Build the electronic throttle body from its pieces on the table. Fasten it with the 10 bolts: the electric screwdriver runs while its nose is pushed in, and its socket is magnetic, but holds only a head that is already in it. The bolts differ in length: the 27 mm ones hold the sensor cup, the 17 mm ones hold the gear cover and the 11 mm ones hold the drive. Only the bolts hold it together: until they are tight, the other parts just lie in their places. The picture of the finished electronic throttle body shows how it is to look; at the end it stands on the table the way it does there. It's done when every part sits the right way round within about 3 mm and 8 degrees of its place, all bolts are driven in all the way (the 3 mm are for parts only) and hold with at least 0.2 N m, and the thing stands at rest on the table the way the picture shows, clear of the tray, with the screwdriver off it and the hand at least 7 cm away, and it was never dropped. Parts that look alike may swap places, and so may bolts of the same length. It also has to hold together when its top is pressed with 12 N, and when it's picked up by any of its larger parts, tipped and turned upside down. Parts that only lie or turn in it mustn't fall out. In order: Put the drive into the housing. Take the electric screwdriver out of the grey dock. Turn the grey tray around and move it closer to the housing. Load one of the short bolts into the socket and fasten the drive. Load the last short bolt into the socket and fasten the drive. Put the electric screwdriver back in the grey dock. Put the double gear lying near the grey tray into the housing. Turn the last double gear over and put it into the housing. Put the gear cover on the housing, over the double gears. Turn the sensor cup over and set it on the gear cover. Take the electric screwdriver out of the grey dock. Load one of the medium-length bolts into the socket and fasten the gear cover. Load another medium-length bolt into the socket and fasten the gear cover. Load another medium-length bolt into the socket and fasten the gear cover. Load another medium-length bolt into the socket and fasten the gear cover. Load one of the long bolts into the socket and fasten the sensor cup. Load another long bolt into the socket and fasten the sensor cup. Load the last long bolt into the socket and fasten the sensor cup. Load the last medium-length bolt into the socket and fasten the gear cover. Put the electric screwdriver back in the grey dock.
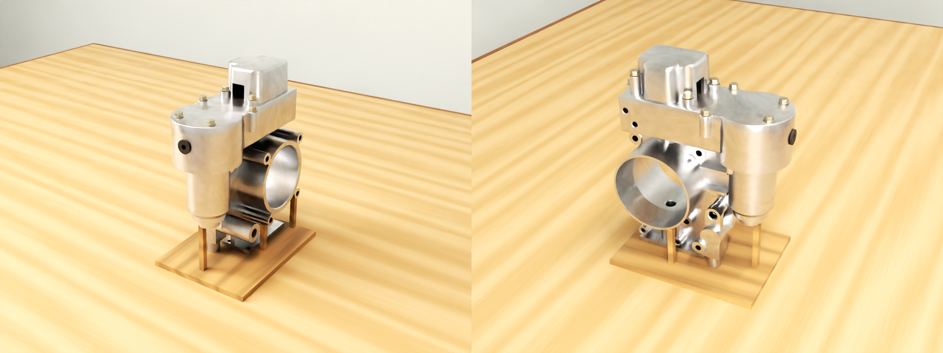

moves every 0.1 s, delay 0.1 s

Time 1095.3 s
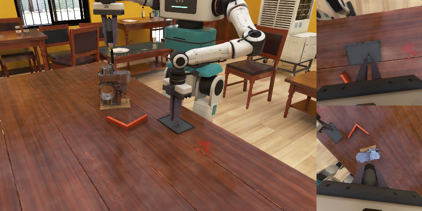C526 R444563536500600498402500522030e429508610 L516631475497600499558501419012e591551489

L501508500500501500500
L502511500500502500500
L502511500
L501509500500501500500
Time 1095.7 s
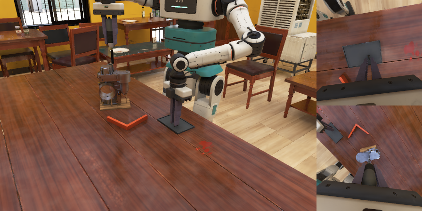C526 R444563536500600498402500522030e429508610 L517635475497600499557501418012e591552490

L500507499
L500505499
L499503500
hold
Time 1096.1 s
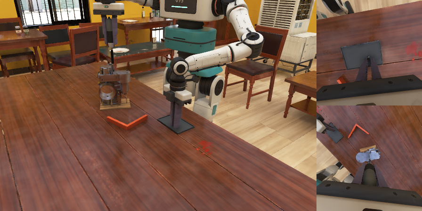C526 R444563536500600498402500522030e429508610 L517638475497600499556501417012e590553490

L500500500
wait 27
L500500500500500500488
L499500500
hold
L499500499
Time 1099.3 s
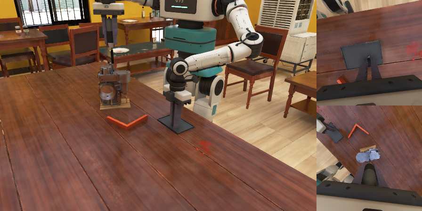C526 R444563536500600498402500522030e429508610 L516638475497600499556501417004e590554490

hold
hold
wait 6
L500499501
R502497500500499500500 L499493502500499501500
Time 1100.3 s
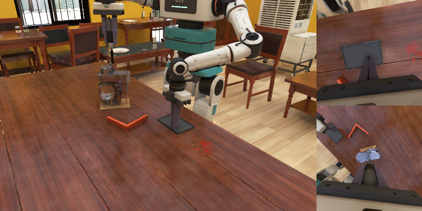C526 R444563536500600498402500522030e429508610 L516638475497600499556501417003e590554490

R505495499500498500500 L497486504501497502500
R514491498500495500500 L492481510505492504500
R524488498500492500500 L488478516509486507500
R535487497500488500500 L485478522513481510500
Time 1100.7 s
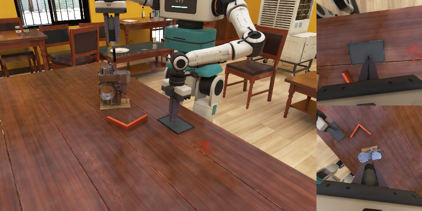C526 R448560536500600498401500516030e430507609 L514631478492600504563508423003e591552490

R543487497500485500500 L483480527517477511500
R546489496501484500500 L481481529519476510500
R546492495501484499500 L479481529521476510500
R539496495500486499500 L479480528522476509500
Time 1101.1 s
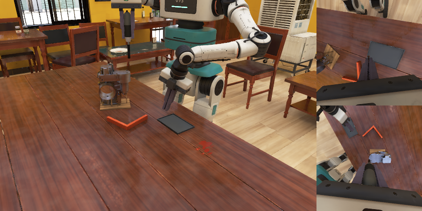C526 R467556534500600499400500494030e434503602 L506622490473594523582535455003e597553491

R529499496500489500500 L479479528523477507500
R518502498500493500500 L480479529524478506500
R508504499 L481478528526480505500
R503503500500499499500 L480477528527481504500
